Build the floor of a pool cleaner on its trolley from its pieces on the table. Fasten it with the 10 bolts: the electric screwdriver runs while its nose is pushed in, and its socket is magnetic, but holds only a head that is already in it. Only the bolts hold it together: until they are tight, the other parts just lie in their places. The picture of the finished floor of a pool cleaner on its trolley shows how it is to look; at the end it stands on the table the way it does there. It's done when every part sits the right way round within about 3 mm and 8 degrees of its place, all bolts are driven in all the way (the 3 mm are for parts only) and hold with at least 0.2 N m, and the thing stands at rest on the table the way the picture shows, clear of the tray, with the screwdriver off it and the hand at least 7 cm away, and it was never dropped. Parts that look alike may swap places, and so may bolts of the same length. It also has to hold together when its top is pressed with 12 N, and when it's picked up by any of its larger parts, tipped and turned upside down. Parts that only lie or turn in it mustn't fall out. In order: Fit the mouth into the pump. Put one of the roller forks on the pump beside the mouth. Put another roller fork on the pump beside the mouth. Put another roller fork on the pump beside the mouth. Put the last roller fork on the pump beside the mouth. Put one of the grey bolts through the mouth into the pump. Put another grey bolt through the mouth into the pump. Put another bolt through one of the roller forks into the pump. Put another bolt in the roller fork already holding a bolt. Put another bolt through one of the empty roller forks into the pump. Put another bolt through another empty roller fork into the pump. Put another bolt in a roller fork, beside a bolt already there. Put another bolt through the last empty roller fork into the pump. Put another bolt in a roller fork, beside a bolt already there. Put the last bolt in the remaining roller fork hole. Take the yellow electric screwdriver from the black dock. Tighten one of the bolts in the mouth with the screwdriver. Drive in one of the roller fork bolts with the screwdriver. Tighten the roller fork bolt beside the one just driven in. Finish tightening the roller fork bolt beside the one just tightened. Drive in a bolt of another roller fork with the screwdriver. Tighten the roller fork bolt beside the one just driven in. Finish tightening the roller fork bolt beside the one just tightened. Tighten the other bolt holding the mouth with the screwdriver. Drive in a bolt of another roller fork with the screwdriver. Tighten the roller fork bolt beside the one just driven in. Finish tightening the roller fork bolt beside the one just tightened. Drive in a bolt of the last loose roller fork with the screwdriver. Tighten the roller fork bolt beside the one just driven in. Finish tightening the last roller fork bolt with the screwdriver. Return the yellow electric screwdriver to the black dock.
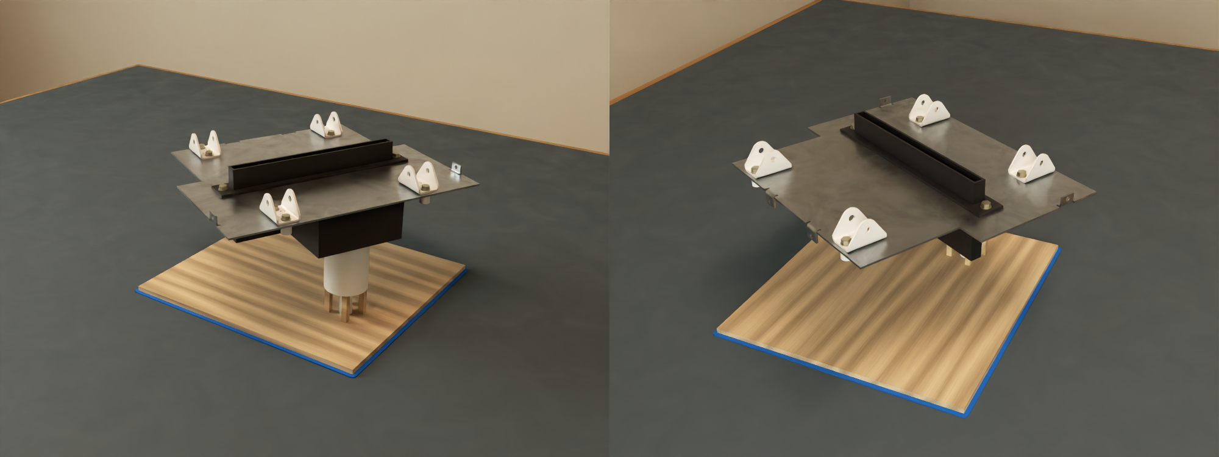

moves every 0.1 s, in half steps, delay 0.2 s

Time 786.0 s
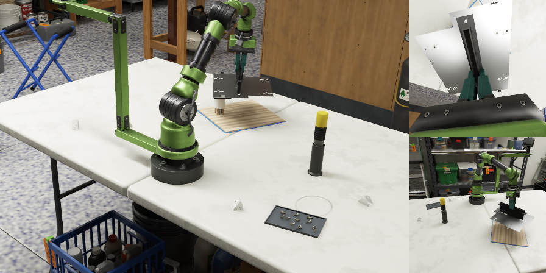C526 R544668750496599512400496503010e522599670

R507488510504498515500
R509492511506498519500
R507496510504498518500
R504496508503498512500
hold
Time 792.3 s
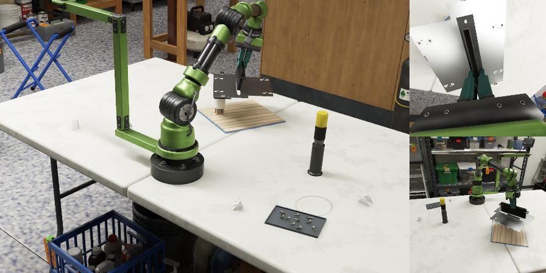C526 R546665753481597516402481500010e528603672

R500510500
R500510500
R500508500
R503506500
R503504500
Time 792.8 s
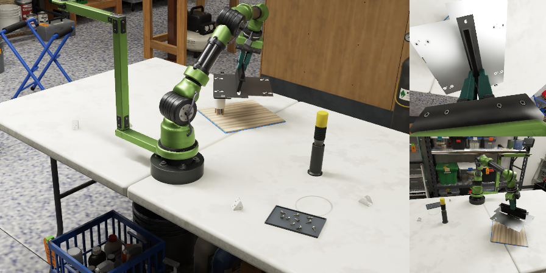C526 R546668753480597516402480500010e529603672

R506502499
hold
R504500501
R503500500501502498500
R500500500502500494500
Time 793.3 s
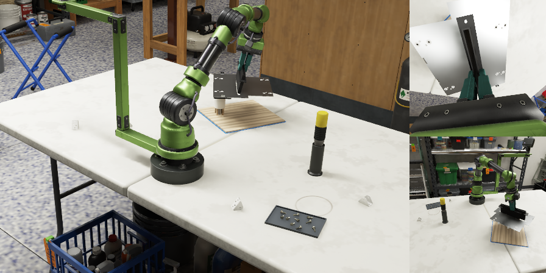C526 R547668753480597516402479501010e530604672

R498502499501500491500
R497504498500500490500
R497504498499500492500
R497500498500498493500
R497500498500498493500
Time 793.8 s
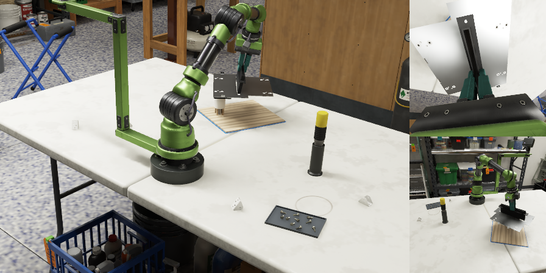C526 R546669753486598517401486501010e527602671

R497502498500500493500
R497502498499500492500
R497500498500500493500
R498500496499500494500
R496502495499500494500
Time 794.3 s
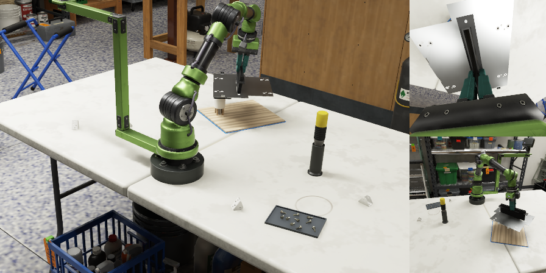C526 R545669752492598517400491501010e525600670

R497504498499500494500
R496506499497500493500
R496510499496500495500
R497510498496500495500
R497510498
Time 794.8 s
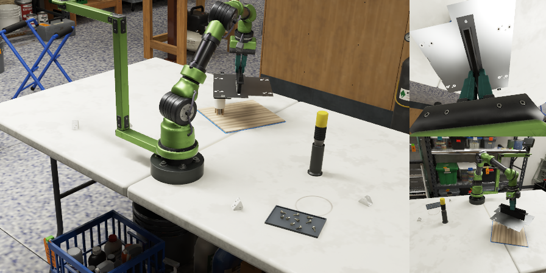C526 R544670752497599516400497501010e522598670

R497512498495500497500
R497514500
R497514500494500498500
R499512502
R499510502494500501500
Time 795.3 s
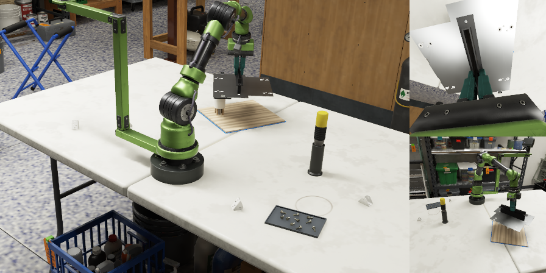C526 R544672753500599514400500501010e522599672

R500510503
R500512503497500500500
R499512502
R499510502
R500510500
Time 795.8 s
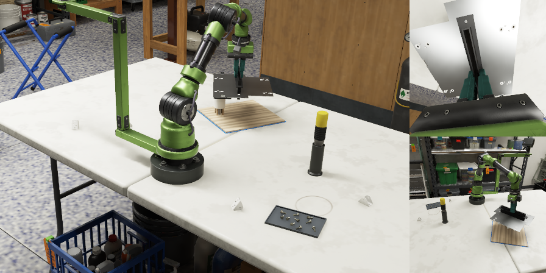C526 R544675753500599511400500501010e523601674

R500510500
R500510500
R500510500
R500512500
R500512500
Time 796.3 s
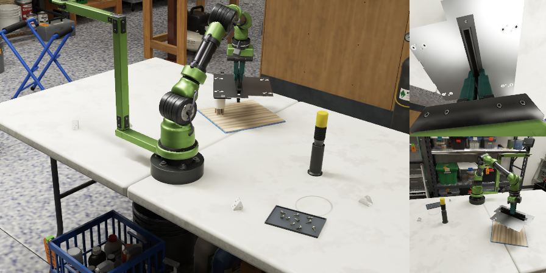C526 R544678753500599511400500501010e523601674

R498512499
R498510499
R500510500
R499510502
R499508502
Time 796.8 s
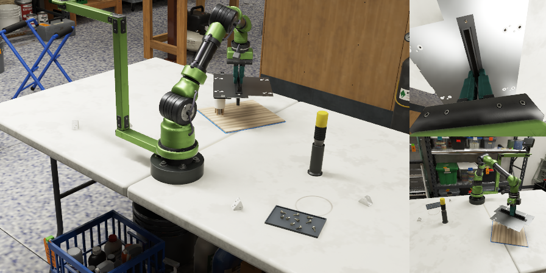C526 R544682753500599511400500501010e524602675

hold
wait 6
R500504500497500500521
hold
hold
hold
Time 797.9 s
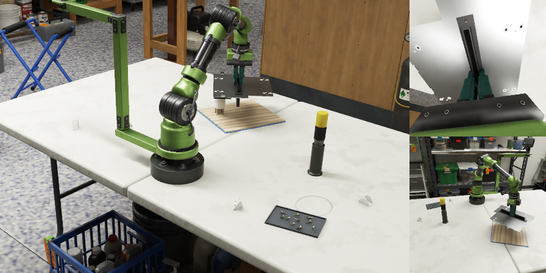C526 R544682753500599511400500502010e524602675

R500500500500500500500
hold
hold
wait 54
R500492500
R500474500
